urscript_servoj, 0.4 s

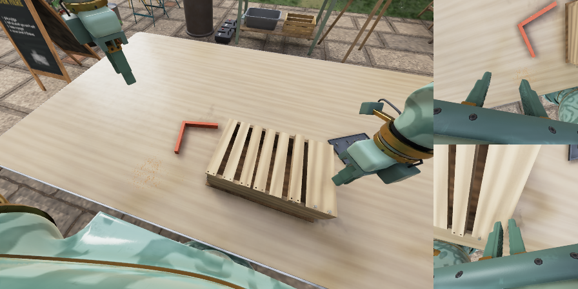R joints 99 55 -81 129 -123 116 5, 405 -209 121, -9 4 -100, 49 -87 -8, 11. L joints 148 66 -115 114 -109 119 -25, 451 330 245, -1 0 -100, -50 -86 1, 49. Torso joints 201. Base. Head 18 57. Camera 196 21 460, 52 17 -84, 31 -95 0
servoj([1.7302, 0.9646, -1.4161, 2.2437, -2.1466, 2.0294, 0.0869]) # right
rq_move(229) # right
servoj([2.5748, 1.1466, -2.0128, 1.9848, -1.9035, 2.0736, -0.4341]) # left
rq_move(142) # left
set_torso([0.201])
set_base([0.000, 0.000, 0.0000])
set_head([0.3133, 0.9932])

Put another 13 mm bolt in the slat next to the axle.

servoj([1.5073, 1.2825, -1.2744, 2.2041, -2.1221, 1.4416, -0.0679]) # right
servoj([2.5747, 1.1462, -2.0134, 1.9844, -1.9043, 2.0739, -0.4346]) # left
set_base([0.000, 0.000, 0.0001])
